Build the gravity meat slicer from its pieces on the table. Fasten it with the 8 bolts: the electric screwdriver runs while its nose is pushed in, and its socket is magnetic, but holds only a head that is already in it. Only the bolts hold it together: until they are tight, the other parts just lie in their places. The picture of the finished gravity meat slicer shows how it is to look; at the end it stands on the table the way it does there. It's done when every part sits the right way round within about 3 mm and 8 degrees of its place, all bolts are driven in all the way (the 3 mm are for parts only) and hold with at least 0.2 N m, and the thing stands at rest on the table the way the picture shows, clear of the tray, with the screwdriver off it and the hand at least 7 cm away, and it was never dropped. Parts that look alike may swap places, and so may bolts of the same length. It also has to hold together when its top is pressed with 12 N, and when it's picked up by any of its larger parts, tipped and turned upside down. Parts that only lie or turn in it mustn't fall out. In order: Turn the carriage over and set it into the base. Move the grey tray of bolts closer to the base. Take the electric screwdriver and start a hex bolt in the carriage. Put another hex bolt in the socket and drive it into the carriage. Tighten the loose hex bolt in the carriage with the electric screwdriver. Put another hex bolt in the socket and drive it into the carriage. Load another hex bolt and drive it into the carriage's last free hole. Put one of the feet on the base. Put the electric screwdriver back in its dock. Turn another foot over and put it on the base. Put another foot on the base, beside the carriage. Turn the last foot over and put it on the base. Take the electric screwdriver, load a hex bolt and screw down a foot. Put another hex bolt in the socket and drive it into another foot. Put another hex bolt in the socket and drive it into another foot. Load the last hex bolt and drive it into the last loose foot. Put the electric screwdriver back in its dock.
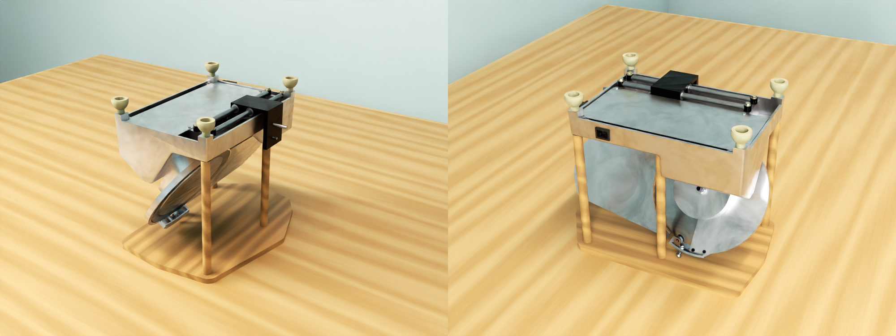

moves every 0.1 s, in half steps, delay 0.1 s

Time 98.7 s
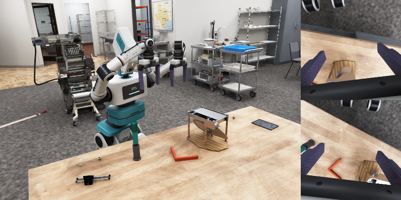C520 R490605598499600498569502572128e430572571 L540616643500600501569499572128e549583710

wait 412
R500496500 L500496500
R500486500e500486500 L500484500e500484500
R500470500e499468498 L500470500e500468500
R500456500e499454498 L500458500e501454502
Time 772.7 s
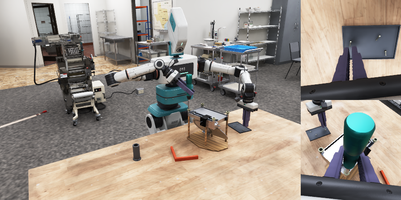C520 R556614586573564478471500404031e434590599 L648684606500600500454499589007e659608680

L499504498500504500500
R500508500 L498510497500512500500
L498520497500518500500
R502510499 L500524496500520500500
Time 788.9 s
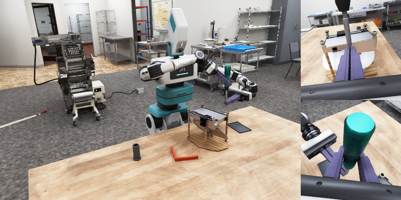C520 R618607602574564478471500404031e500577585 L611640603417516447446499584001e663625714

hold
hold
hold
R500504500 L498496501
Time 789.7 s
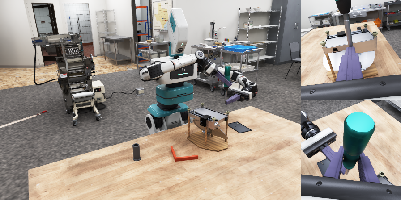C520 R617608602573565478471500404031e501577585 L612639603417516447446500584000e663625714

hold
L500502500
hold
hold
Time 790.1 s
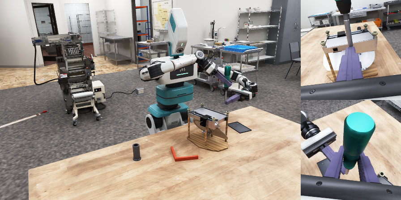C520 R617608602573565478471499404031e501577585 L612639603417516447446500584000e663625714

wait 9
L500500500500500500514
L500500500500500500509
hold
hold
hold
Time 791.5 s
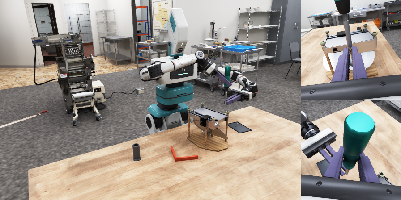C520 R617608602573565478471499404031e501577585 L612640603417516447446500584008e663625714

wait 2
R498492501
R498484501
R500474500
R503470501
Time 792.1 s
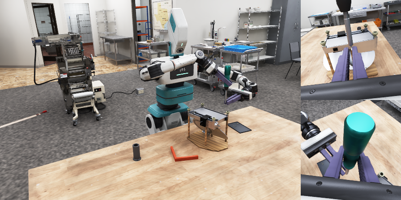C520 R617607602573565478471500404031e501577585 L612640603417516447446500584008e663625714

R502472499
R498480501
R498490501
hold
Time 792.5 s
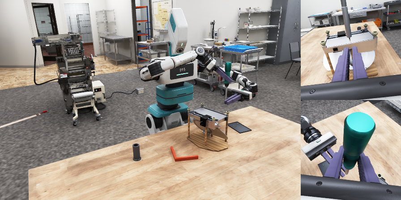C520 R617602602573565478471500404031e501574586 L612640603417516447446500584008e663625714

hold
hold
hold
hold
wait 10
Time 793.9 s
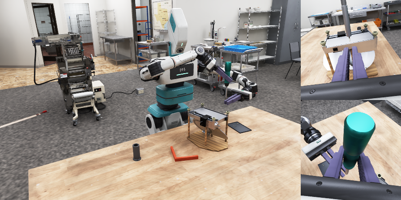C520 R617601602573565478471500404031e501574586 L612640603417516447446500584008e663625714

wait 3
R493498500 L502504503501500495500
R482498501 L506514506501502486500
R464500503 L513528511502504468500
R447502504 L522546517504508449500
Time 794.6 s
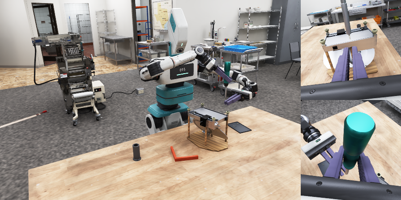C520 R616601602573565478471500404031e500574586 L612641603417520448447502585008e664624714

R430502508 L531558523507514435500
R417502510 L537566527509518427500
R410504510502500499500 L545570529512524423500
R412506509e416508500 L549570531515528421500
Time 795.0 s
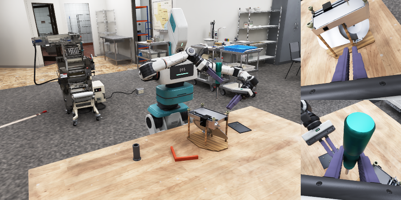C520 R601602604573564478471500404031e487576583 L619653608431558457461520590008e666617713

R424508509 L549568531519532423500
R437510508 L552566532524536427500
R458512504 L551564530525536433500
R477510500 L546560526526534442500
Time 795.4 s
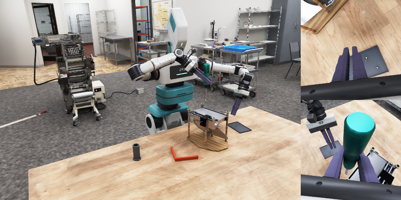C520 R584604605574564478471500404031e470578584 L630668615467592480496520598008e666612702

R489506502 L534556521521526457500
R497504502 L523554514516516472500
L511544510510510485500
R500500500 L503530505
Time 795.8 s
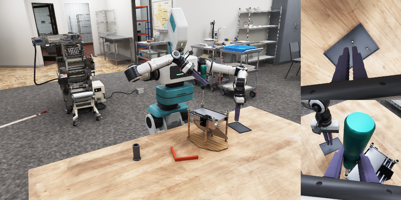C520 R581606606574564478471501404031e467580584 L638680619498600499519502598008e664612692

L499516503
hold
L500500500
hold
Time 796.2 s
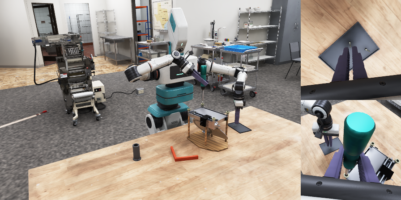C520 R581606606574564478471501404031e467580584 L638684620500600500522499598008e663614691

hold
hold
hold
hold
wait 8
